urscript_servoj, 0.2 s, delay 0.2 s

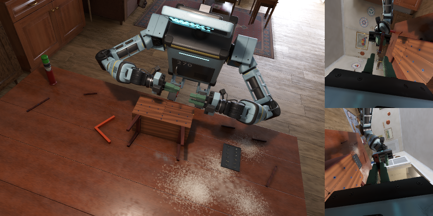R joints 88 49 -59 122 -48 31 -140, 434 -22 275, 0 100 -5, 6 5 100, 9. L joints 75 44 -39 115 -52 46 -144, 465 59 279, 0 -100 -1, 1 1 -100, 24. Torso joints 356. Base. Camera 1270 92 1019, -67 -14 -73, -30 95 9
servoj([1.5406, 0.8623, -1.0234, 2.1239, -0.8457, 0.5377, -2.4463]) # right
rq_move(235) # right
servoj([1.3012, 0.7680, -0.6759, 2.0017, -0.9035, 0.7965, -2.5095]) # left
rq_move(199) # left
set_torso([0.356])
set_base([0.000, 0.000, 0.0000])

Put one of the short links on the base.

servoj([1.5078, 0.8159, -1.0032, 2.1263, -0.8615, 0.5071, -2.5094]) # right
rq_move(255) # right
servoj([1.3483, 0.7257, -0.7417, 2.0044, -0.9609, 0.7397, -2.4638]) # left
